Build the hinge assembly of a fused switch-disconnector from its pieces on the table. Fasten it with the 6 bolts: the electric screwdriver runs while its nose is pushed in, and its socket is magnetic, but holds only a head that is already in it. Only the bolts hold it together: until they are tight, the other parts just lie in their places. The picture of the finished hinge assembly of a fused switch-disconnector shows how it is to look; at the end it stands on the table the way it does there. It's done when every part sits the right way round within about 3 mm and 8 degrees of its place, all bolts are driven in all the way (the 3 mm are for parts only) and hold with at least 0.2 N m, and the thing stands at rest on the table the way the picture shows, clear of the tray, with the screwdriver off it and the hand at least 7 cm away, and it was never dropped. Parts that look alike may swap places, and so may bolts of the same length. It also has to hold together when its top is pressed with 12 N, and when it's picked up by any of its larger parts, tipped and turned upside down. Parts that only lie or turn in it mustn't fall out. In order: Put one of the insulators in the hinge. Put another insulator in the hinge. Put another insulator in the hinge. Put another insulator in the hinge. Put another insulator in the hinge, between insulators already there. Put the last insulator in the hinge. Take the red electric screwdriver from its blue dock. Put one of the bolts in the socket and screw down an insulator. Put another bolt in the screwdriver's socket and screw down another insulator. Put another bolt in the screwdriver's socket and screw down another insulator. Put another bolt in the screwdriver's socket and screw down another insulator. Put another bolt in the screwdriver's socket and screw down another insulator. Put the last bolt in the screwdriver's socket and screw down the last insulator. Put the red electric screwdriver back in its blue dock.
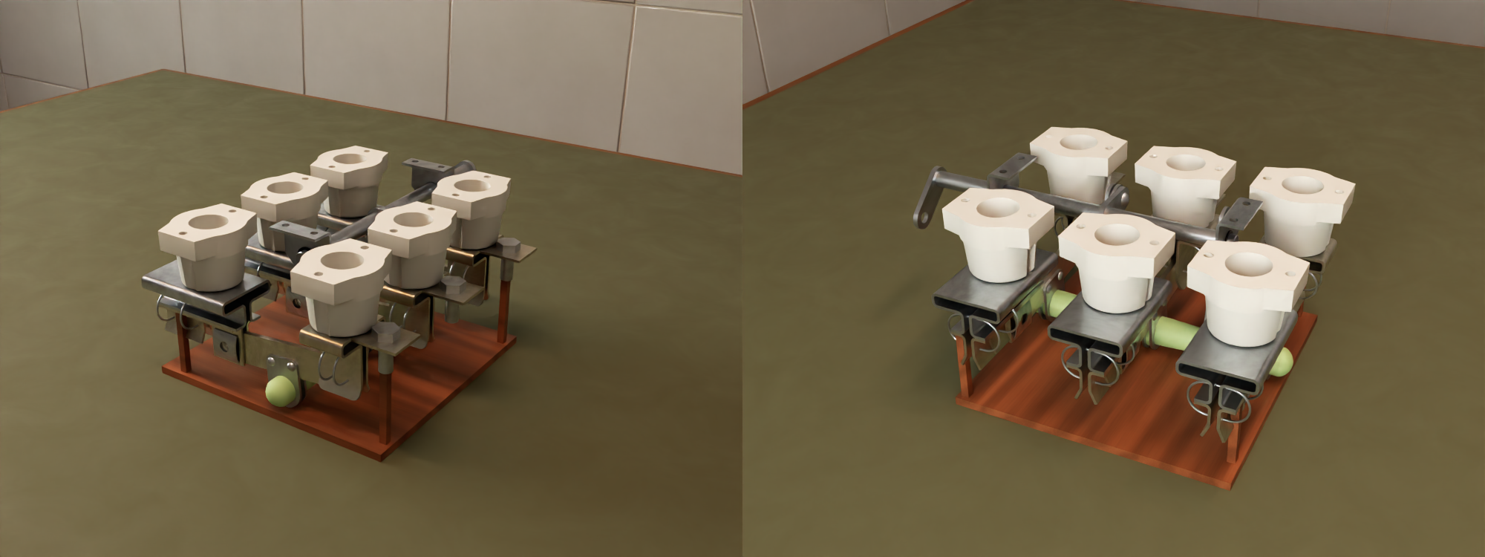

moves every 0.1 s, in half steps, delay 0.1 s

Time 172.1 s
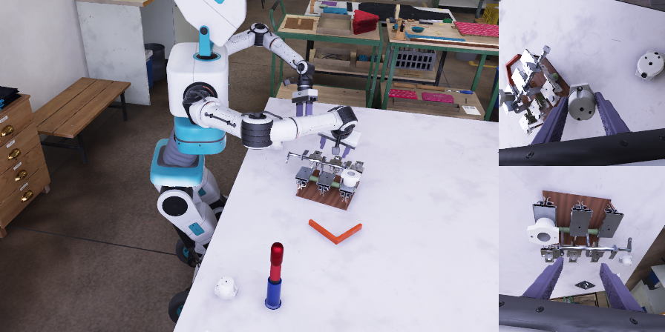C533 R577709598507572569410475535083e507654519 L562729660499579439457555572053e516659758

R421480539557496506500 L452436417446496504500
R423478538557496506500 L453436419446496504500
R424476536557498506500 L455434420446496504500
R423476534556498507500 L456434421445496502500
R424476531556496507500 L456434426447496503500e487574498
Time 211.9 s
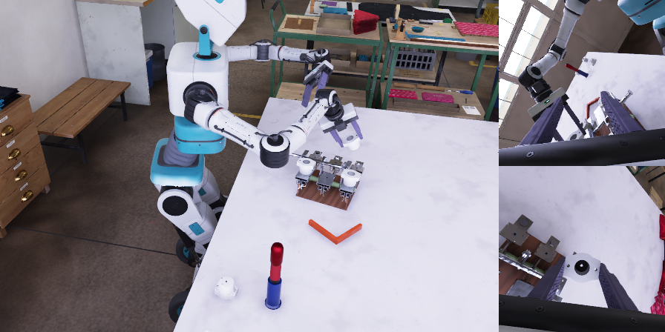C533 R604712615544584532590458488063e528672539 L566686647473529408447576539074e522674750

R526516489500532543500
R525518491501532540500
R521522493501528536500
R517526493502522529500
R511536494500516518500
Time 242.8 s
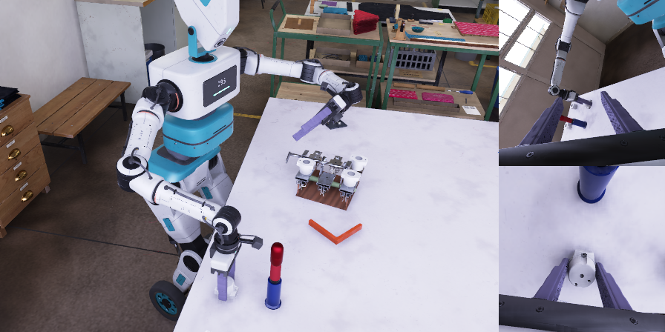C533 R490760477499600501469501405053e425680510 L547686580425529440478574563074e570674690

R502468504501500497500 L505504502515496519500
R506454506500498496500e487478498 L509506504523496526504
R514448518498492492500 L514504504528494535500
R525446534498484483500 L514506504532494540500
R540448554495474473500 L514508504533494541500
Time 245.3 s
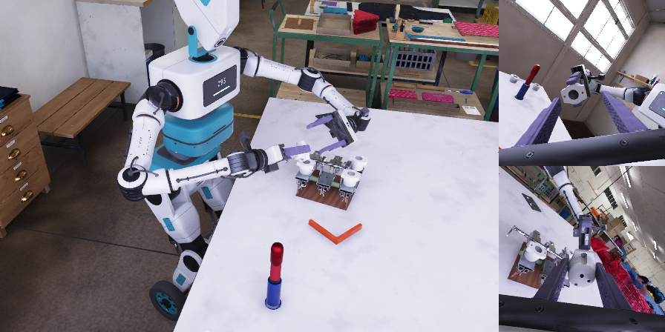C533 R552693571576516563554431452053e428694515 L562691583427490432454434559082e568682688

R514482531496488484500
R506492515498494492500
hold
hold
hold
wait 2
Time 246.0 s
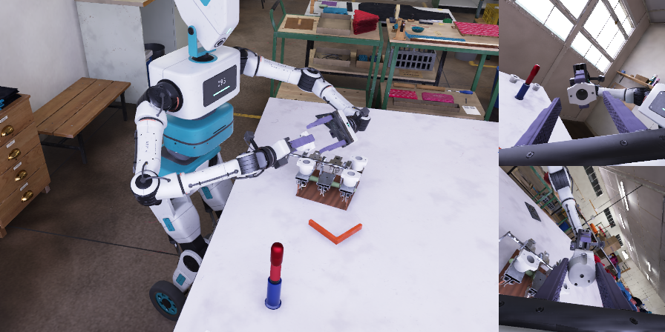C533 R554690575573511567551426457053e432697516 L561691583427490432454434560082e568682688

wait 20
L499500498
L493500495
L485498488
L477498478
L469498471
L465496469
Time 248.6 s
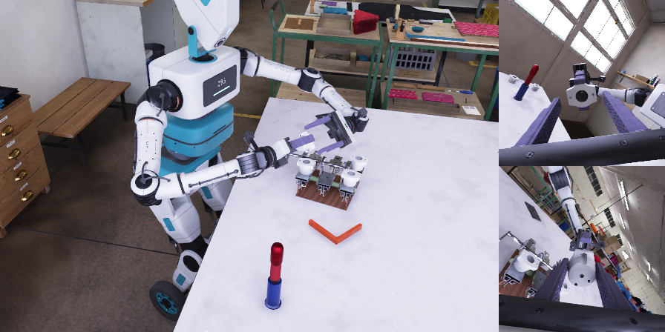C533 R554690575573511567551426457053e432697516 L558691579427490432454434560082e568682687

L467496472
L476498481501500502500
L485500490
L494500497500500500500
hold
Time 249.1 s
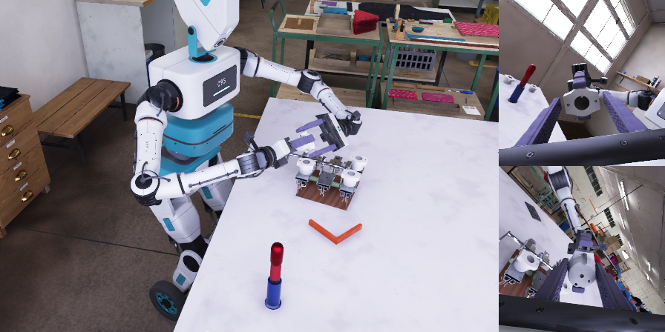C533 R554690575573511567551426457053e432697516 L551690574427490432454434559082e568683685

L500500500
L500500500500500500460
L500500500500500500460
L500500500500500500460
L500500500500500500460
L500500500500500500490
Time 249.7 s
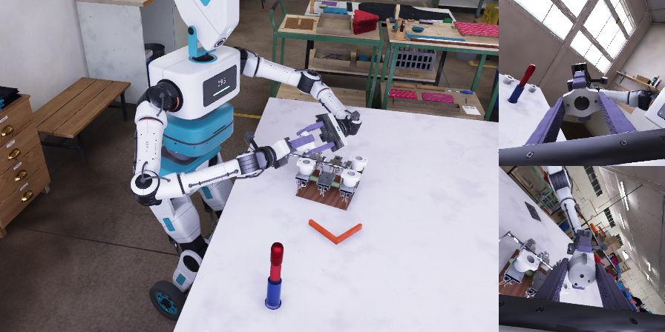C533 R554690575573511567551426457053e432697516 L551690574427490432454434559063e568683685

L500500500500500500490
L500500500500500500490
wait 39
R500500500500500500522
hold
hold
hold
hold
R496498497 L504500503
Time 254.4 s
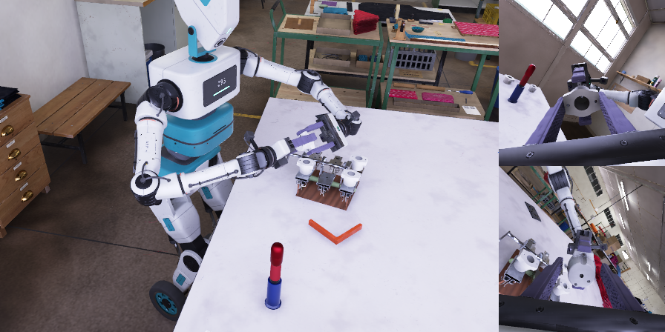C533 R554690575573511567551426457075e432697516 L551690574427490433454434559063e568683685

R492498493 L508500507
R483496484 L515502515
R474496477 L520504521501502497500
R465498469498500501500 L525508530505502493500e506480511
R459500461496500502500 L524514537510502485500
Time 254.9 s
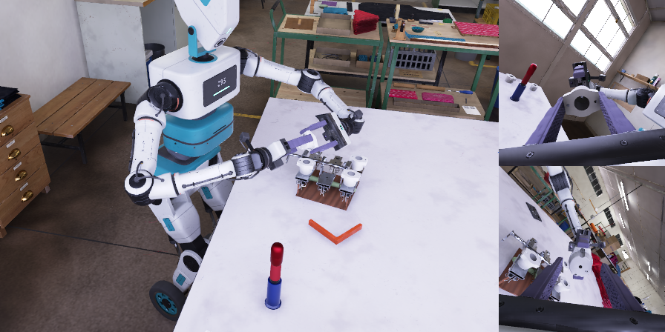C533 R548689570573512567551426457075e425696516 L555692579426493433453434559063e569681687

R458506450494502506500 L521522543517504473500
R458516438490504512500e453460489 L516528548522508464500
R461526426483506520500 L512530553526510459500
R460536415477508526500 L510532553529508456500
R460542411476510526500 L513534554529508456500
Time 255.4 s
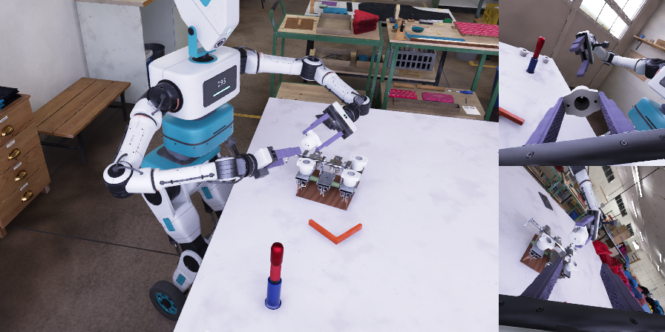C533 R537695551573530561560428463075e413685513 L560699592427532440435442548063e570668695

R460546408474512527500 L514534556529510456500
R461546405474512527500 L516534557529510456500e495440521
R459542404475512529500e485466497 L518530556529508456500
R459542404473512530500 L519528558530508455500
R459540406472510528500 L519528558530508455500
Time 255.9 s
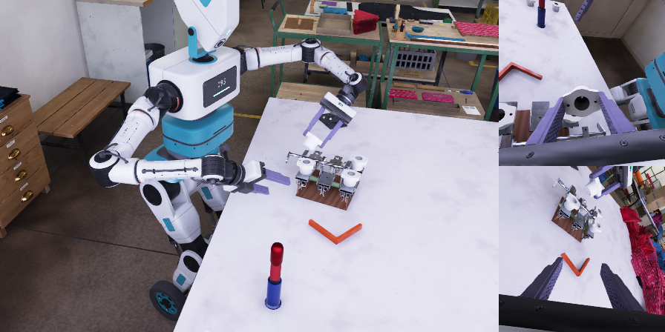C533 R526706526567562541574438472075e407676512 L564708608446574460417462541063e569652702

R458544407475510529500 L519530558529508456500
R457542405475512529500 L522528559529510456500
R457542405472512528500 L522526559529510457500
R457542405472512528500 L522524559529508457500
R457540405473512530500 L519526553526506459500
